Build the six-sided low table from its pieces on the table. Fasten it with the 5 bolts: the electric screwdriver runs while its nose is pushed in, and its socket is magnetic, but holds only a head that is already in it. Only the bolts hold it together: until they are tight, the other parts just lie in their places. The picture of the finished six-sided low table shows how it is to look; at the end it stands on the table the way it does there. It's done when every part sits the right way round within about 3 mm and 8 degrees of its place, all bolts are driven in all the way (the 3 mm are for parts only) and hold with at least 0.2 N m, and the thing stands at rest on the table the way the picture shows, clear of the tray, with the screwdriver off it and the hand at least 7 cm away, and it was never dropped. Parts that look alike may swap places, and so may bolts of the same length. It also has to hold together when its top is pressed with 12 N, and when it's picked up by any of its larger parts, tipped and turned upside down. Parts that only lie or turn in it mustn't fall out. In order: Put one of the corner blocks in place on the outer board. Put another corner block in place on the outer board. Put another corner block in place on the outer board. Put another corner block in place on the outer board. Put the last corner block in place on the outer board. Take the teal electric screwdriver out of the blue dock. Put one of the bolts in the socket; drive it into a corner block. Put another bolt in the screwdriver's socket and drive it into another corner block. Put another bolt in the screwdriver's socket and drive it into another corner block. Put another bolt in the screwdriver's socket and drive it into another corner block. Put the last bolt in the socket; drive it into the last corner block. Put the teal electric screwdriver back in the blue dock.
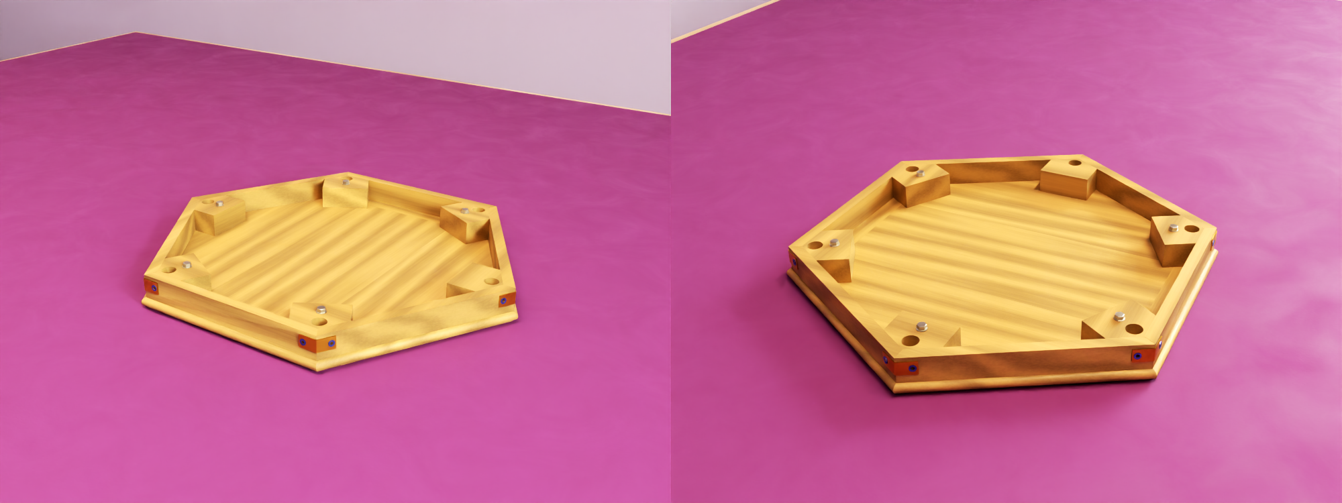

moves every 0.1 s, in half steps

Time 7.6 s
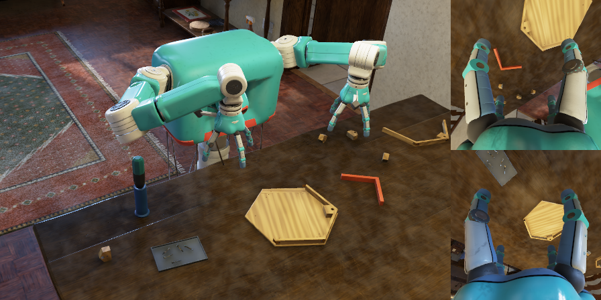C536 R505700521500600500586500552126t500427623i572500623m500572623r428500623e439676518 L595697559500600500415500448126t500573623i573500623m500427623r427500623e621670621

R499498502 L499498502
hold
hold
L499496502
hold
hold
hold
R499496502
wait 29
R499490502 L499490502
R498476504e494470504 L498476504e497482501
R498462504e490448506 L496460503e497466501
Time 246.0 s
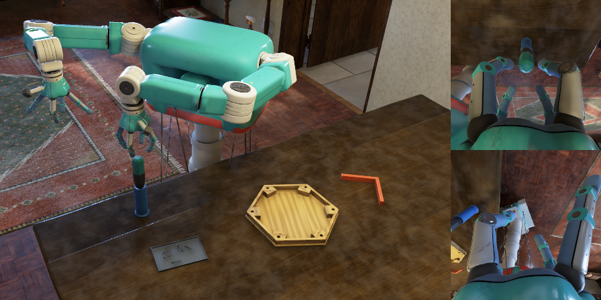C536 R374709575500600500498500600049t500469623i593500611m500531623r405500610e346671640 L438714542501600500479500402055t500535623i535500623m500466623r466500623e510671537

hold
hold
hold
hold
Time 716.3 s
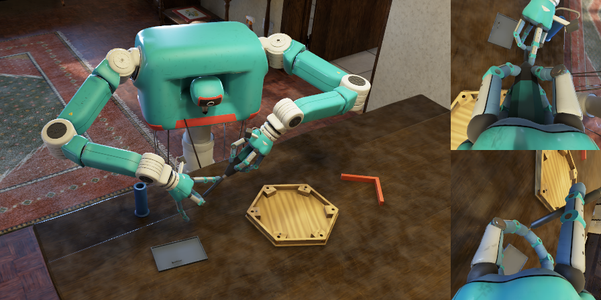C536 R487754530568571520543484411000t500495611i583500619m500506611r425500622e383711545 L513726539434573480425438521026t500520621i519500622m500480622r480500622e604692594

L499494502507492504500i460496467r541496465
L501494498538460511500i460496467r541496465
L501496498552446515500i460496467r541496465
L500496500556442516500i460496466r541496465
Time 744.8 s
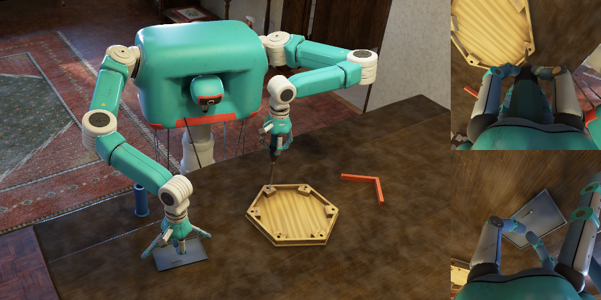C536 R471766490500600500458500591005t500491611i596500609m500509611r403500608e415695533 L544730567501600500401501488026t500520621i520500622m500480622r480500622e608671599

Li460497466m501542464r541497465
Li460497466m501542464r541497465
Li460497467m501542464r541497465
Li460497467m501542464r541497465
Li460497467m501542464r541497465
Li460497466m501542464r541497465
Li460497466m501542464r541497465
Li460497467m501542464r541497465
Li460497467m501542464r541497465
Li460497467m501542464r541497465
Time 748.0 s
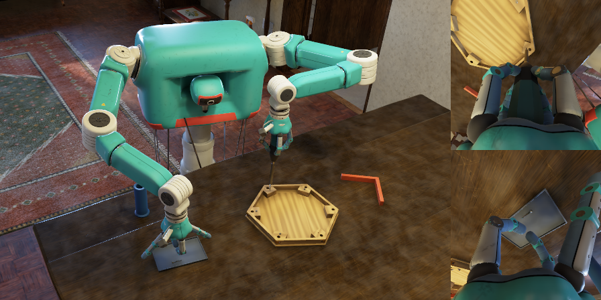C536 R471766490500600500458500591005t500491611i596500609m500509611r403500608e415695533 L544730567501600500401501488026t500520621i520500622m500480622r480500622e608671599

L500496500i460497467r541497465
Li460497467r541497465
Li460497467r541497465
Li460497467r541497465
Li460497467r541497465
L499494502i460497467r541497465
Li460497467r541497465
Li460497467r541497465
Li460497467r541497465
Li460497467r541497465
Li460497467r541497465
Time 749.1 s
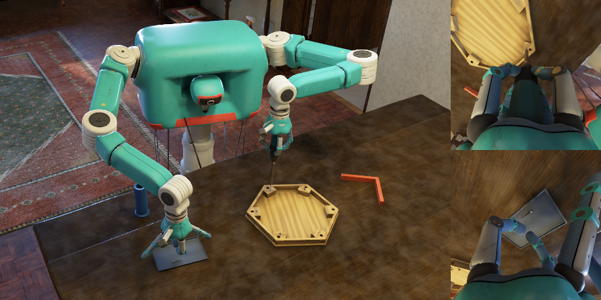C536 R471766490500600500458500591005t500491611i596500609m500509611r403500608e415695533 L544730567501600500401501488026t500520621i520500622m500480622r480500622e608671599

Li460497467m501542465r541497465
Li460497467m501542465r541497465
Li460497467r541497465
Li460497467r541497465
Li460497467r541497465
Li460497467r541497465
Li460497467r541497465
Li460497467r541497465
Li460497467r541497465
Li460497467r541497465
Li460497467r541497465
Li460497467r541497465
Li460497467r541497465
Li460497467r541497465
Li460497467r541497465
Li460497467r541497465
Li460497467r541497465
Li460497467r541497465
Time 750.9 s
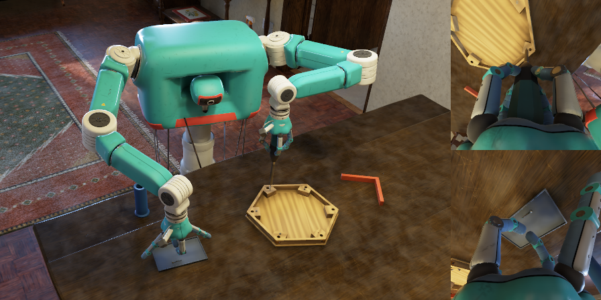C536 R471766490500600500458500591005t500491611i596500609m500509611r403500608e415695533 L544730567501600500401501488026t500520621i520500622m500480622r480500622e608671599

Li460497467r541497465
Li460497467r541497465
Li460497467r541497465
Li460497467m501542465r541497465
Li460497467m501542465r541497465
Li460497467m501542465r541497465
Li460497467m501542465r541497465
Li460497467m501542465r541497465
Li460497467m501542465r541497465
Li460497467m501542465r541497465
Li460497467m501542465r541497465
Li460497467m501542465r541497465
Li460497467m501542465r541497465
Li460497467m501542465r541497465
Li460497467m501542465r541497465
Li460497467m501542465r541497465
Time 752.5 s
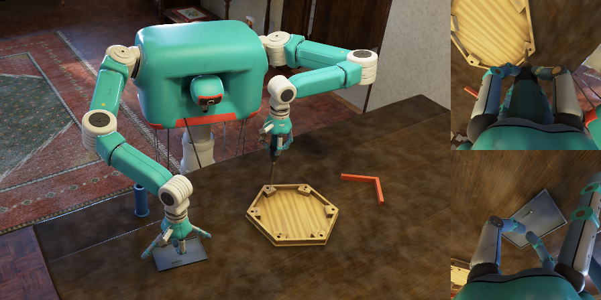C536 R471766490500600500458500591005t500491611i596500609m500509611r403500608e415695533 L544730567501600500401501488026t500520621i520500622m500480622r480500622e608671599

Li460497467m501542465r541497465
Li460497467m501542465r541497465
Li460497467m501542465r541497465
Li460497467m501542465r541497465
Li460497467m501542465r541497465
Li460497467m501542465r541497465
Li460497467m501542465r541497465
Li460497467m501542465r541497465
Li460497467m501542465r541497465
Li460497467m501542465r541497465
Li460497467m501542465r541497465
Li460497467m501542465r541497465
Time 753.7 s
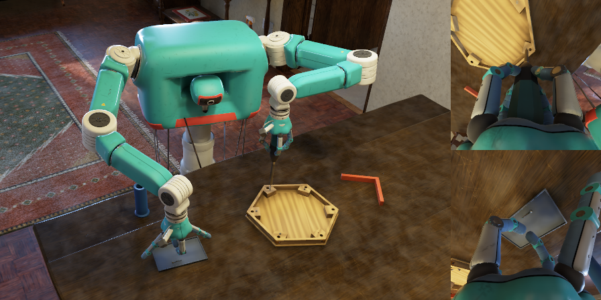C536 R471766490500600500458500591005t500491611i596500609m500509611r403500608e415695533 L544730567501600500401501488026t500520621i520500622m500480622r480500622e608671599

Li460497467m501542465r541497465
Li460497467m501542465r541497465
Li460497467m501542465r541497465
Li460497467m501542465r541497465
Li460497467m501542465r541497465
Li460497467m501542465r541497465
Li460497467m501542465r541497465
Li460497467m501542465r541497465
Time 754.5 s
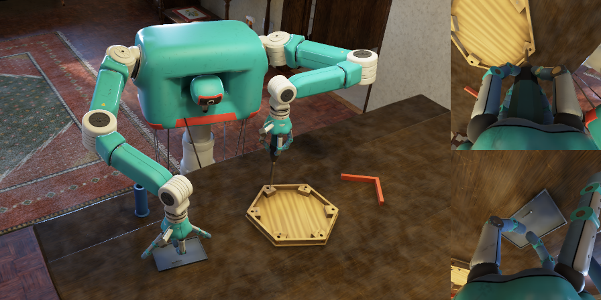C536 R471766490500600500458500591005t500491611i596500609m500509611r403500608e415695533 L544730567501600500401501488026t500520621i520500622m500480622r480500622e608671599

Li460497467m501542465r541497465
Li460497467m501542465r541497465
Li460497467m501542465r541497465
Li460497467m501542465r541497465
Li460497467m501542465r541497465
Li460497467m501542465r541497465
Li460497467m501542465r541497465
Li460497467m501542465r541497465
Li460497467m501542465r541497465
Li460497467m501542465r541497465
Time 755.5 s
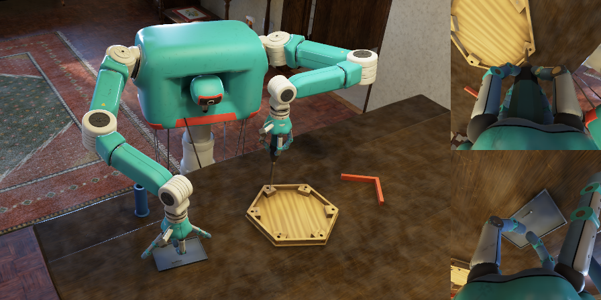C536 R471766490500600500458500591005t500491611i596500609m500509611r403500608e415695533 L544730567501600500401501488026t500520621i520500622m500480622r480500622e608671599

Li460497467m501542465r541497465
Li460497467m501542465r541497465
Li460497467m501542465r541497465
Li460497467m501542465r541497465
Li460497467m501542465r541497465
Li460497467m501542465r541497465
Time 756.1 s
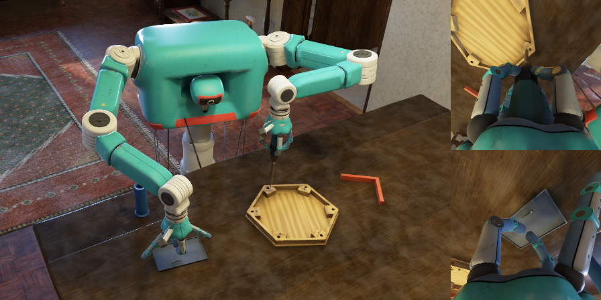C536 R471766490500600500458500591005t500491611i596500609m500509611r403500608e415695533 L544730567501600500401501488026t500520621i520500622m500480622r480500622e608671599

Li460497467m501542465r541497465
Li460497467m501542465r541497465
L499496502i460497467m501542465r541497465
L499498502i460497467m501542465r541497465
L499500502i460497467m501542465r541497465
L499500504i460497467m501542465r541497465
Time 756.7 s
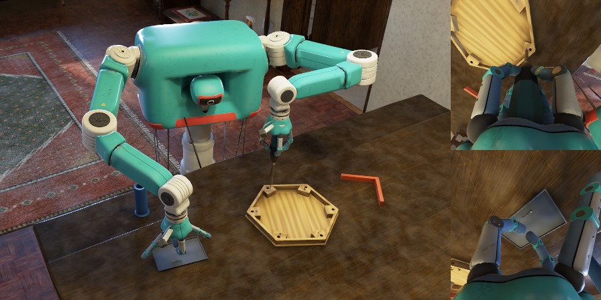C536 R471766490500600500458500591005t500491611i596500609m500509611r403500608e415695533 L544731567501600500401501488026t500520621i520500622m500480622r480500622e609672599

L499500504i460497467m501542465r541497465
Li460497467m501542465r541497465
L498500501i460497467m501542465r541497465
L498502501i460497467m501542465r541497465
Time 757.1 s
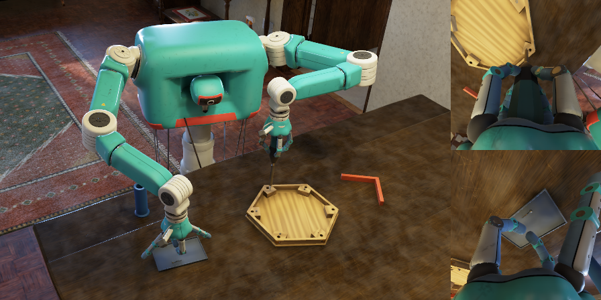C536 R471766490500600500458500591005t500491611i596500609m500509611r403500608e415695533 L544732567501600500401501488026t500520621i520500622m500480622r480500622e608672598

L499504502i460497467m501542465r541497465
L501504502i460497467m501542465r541497465
L501506504i460497467m501542465r541497465
L499506504i460497467m501542465r541497465
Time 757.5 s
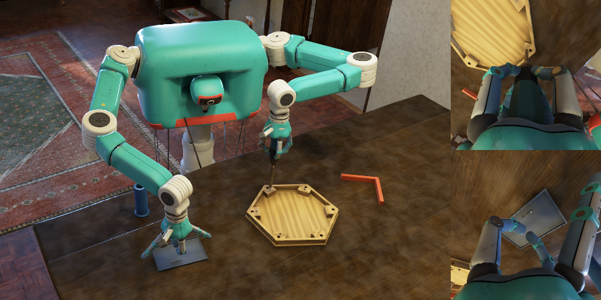C536 R471766490500600500458500591005t500491611i596500609m500509611r403500608e415695533 L544734567501600500401501488026t500520621i520500622m500480622r480500622e609673599

L498506501i460497467m501542465r541497465
L498504499i460497467m501542465r541497465
L500502500i460497467m501542465r541497465
Li460497467m501542465r541497465
Li460497467m501542465r541497465
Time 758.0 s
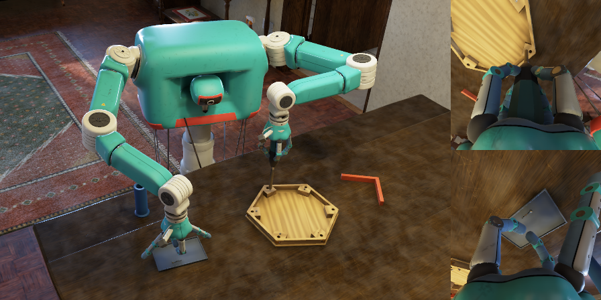C536 R471766490500600500458500591005t500491611i596500609m500509611r403500608e415695533 L544735567501600500401501488026t500520621i520500622m500480622r480500622e608674598

R499498502 Li460497467m501542465r541497465
Li460497467m501542465r541497465
Li460497467m501542465r541497465
Li460497467m501542465r541497465
Li460497467m501542465r541497465
Li460497467m501542465r541497465
Li460497467m501542465r541497465
Li460497467m501542465r541497465
Li460497467m501542465r541497465
Li460497467m501542465r541497465
Li460497467m501541465r541497465
Li460497467m501541465r541497465
Li460497467m501542465r541497465
Li460497467m501542465r541497465
Li460497467m501542465r541497465
Li460497467m501541465r541497465
Li460497467m501541465r541497465
Li460497467m501541465r541497465
Li460497467m501542465r541497465
Li460497467m501541465r541497465
Li460497467m501541465r541497465
Li460497467m501541465r541497465
Li460497467m501541465r541497465
Li460497467m501541465r541497465
Li460497467m501541465r541497465
Li460497467m501541465r541497465
Li460497467m501541465r541497465
Li460497467m501541465r541497465
Li460497467m501541465r541497465
Li460497467m501541465r541497465
Li460497467m501541465r541497465
Li460497467m501541465r541497465
Li460497467m501541465r541497465
Li460497467m501541465r541497465
Li460497467m501541465r541497465
Li460497467m501541465r541497465
Li460497467m501541465r541497465
Li460497467m501541465r541497465
L499498502i460497467m501541465r541497465
L499502502i460497467m501541465r541497465
L499506502i460497467m501541465r541497465
L499508502i460497467m501541465r541497465
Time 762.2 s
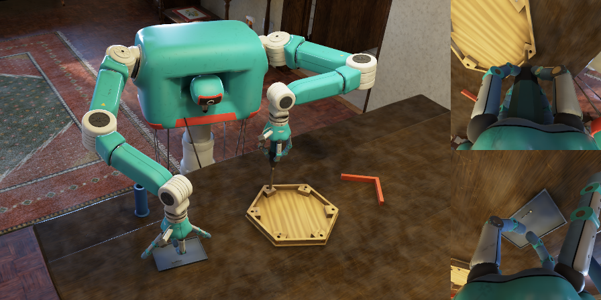C536 R471766490500600500458500591005t500491611i596500609m500509611r403500608e415695534 L544736567501600500401501488026t500520621i520500622m500480622r480500622e608675598

Li460497467m501541465r541497465
L501506504i460497467m501541465r541497465
Li460497466m501541465r541497465
L501506502i460497466m501541465r541497465
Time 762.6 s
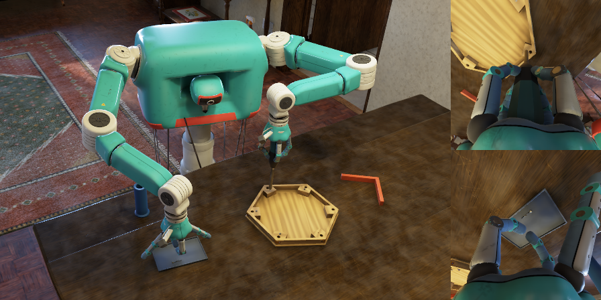C536 R471766490500600500458500591005t500491611i596500609m500509611r403500608e415695534 L544737567501600500401501488026t500520621i520500622m500480622r480500622e609675598

L499506502i460497467m501541465r541497465
L499508502i460497467m501541465r541497465
Li460497466m501541465r541497465
Li460497466m501541466r541497465
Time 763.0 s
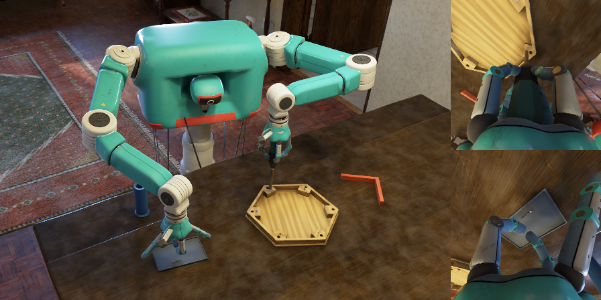C536 R471766491500600500458500591005t500491611i596500609m500509611r403500608e415695534 L544737567501600500401501488026t500520621i520500622m500480622r480500622e608675598

L501508504i460497466m501541466r541497465
Li460497467m501541466r541497466
Li460497467m501541466r541497466
L501508502i460497467m501541466r541497466
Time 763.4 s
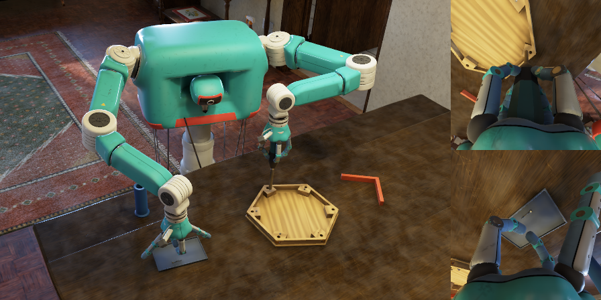C536 R471766491500600500458500591005t500491611i596500609m500509611r403500608e415695534 L544737567501600500401501488026t500520621i520500622m500480622r480500622e608675598

Li460497467m501541466r541497466
Li460497467m501541466r541497466
L501510502i460497467m501541466r541497466
Li460497467m501541466r541497466
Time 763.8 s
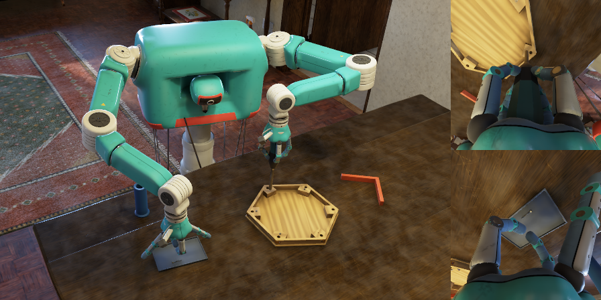C536 R471766491500600500458500591005t500491611i596500609m500509611r403500608e415695534 L544737567501600500401501488026t500520621i520500622m500480622r480500622e609676598

L501508504i460497466m501541466r541497465
Li460497466m501541466r541497465
Lt500471481i460497467m501541466r541497466
Li460497467m501541466r541497466
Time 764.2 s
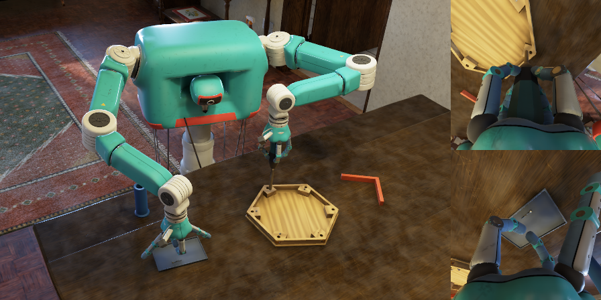C536 R471766490500600500458500591005t500491611i596500609m500509611r403500608e415695534 L544737567501600500401501488026t500520621i520500622m500480622r480500622e609676598

L501508502i460497466m501541466r541497465
Li460497466m501541466r541497465
L499508502i460497466m501541466r541497465
Li460497466m501541466r541497465
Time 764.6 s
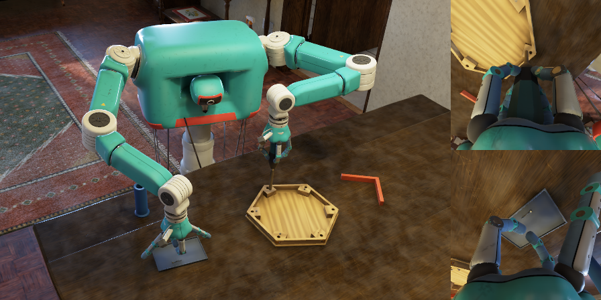C536 R471766491500600500458500591005t500491611i596500609m500509611r403500608e415695534 L544737567501600500401501488026t500520621i520500622m500480622r480500622e608676598

L501510504i460497467m501541467r541497466
Li460497466m501541466r541497465
L501508502i460497467m501541467r541497466
L501508502i460497466m501541466r541497465
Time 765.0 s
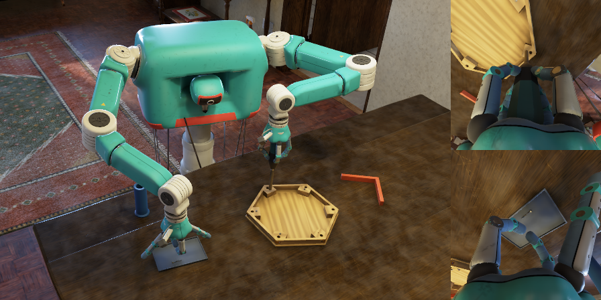C536 R471766491500600500458500591005t500491611i596500609m500509611r403500608e415695534 L544738567501600500401501488026t500520621i520500622m500480622r480500622e608676598

Li460497466m501541466r541497465
Li460497466m501541466r541497465
Li460497466m501541466r541497465
L501508502i460497466m501541466r541497465
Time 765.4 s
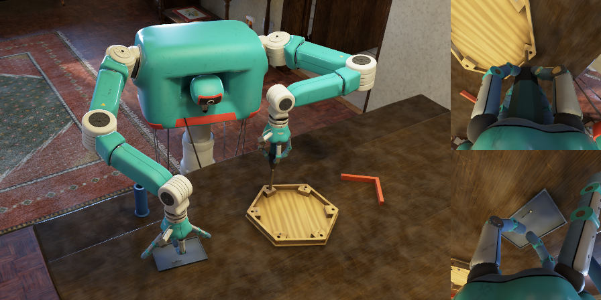C536 R471766491500600500458500591005t500491611i596500609m500509611r403500608e415695534 L544738567501600500401501488026t500520621i520500622m500480622r480500622e608676598

Li460497466m501541466r541497465
Li460497467m501541467r541497466
L501510502t500471480i460497466m501541466r541497465
Li460497466m501541466r541497465
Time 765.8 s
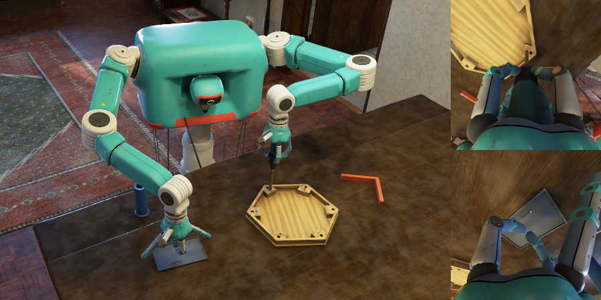C536 R471766491500600500458500591005t500491611i596500609m500509611r403500608e415695534 L544738567501600500401501488026t500520621i520500622m500480622r480500622e609676598

Li460497467m501541467r541497466
Li460497467m501541467r541497466
Li460497467m501541467r541497466
Li460497466m501541466r541497465
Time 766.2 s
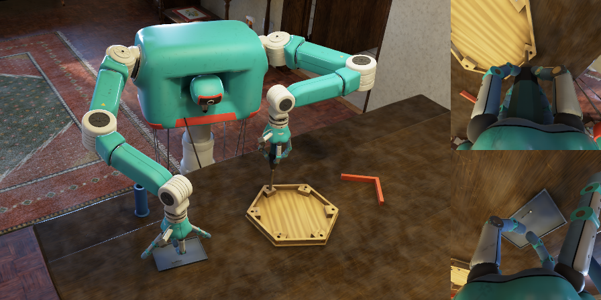C536 R471766491500600500458500591005t500491611i596500609m500509611r403500608e415695534 L544738567501600500401501488026t500520621i520500622m500480622r480500622e609676598

Li460497466m501541466r541497465
Li460497466m501541466r541497465
Li460497467m501541467r541497466
L499508504i460497467m501541467r541497466
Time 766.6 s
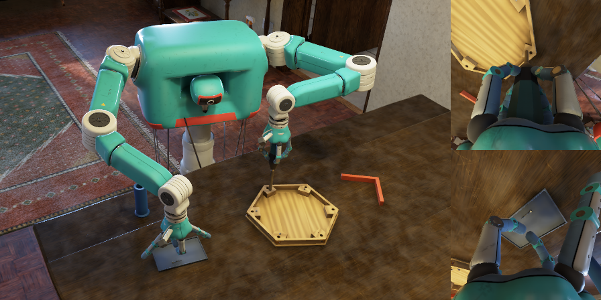C536 R471766491500600500458500591005t500491611i596500609m500509611r403500608e415695534 L544738567501600500401501488026t500520621i520500622m500480622r480500622e609676598

Li460497466m501541466r541497465
Li460497466m501541466r541497465
L501508502i460497466m501541466r541497465
Li460497467m501541467r541497466
